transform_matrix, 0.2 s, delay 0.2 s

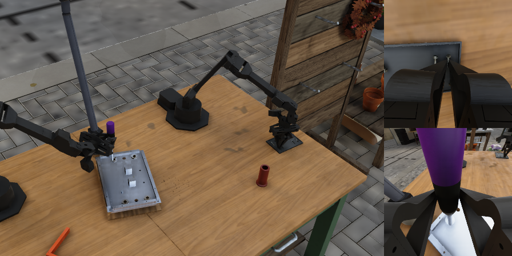R 160 -14 932, -29 89 -35, 95 31 0, 31. L 472 670 777, -1 -16 -99, -17 -97 16, 2. Camera 1455 -764 2194, -58 52 -63, 63 77 7
right matrix: -0.109 0.952 -0.288 0.160 0.337 0.307 0.890 -0.014 0.935 0.000 -0.354 0.932; gripper: 0.031
left matrix: 0.985 -0.171 -0.013 0.472 -0.170 -0.972 -0.164 0.670 0.015 0.164 -0.986 0.777; gripper: 0.002

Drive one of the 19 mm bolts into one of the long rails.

right matrix: -0.110 0.952 -0.287 0.159 0.334 0.307 0.891 -0.015 0.936 0.003 -0.352 0.931; gripper: 0.021
left matrix: 0.966 -0.257 0.035 0.463 -0.245 -0.949 -0.199 0.638 0.085 0.183 -0.979 0.810; gripper: 0.000
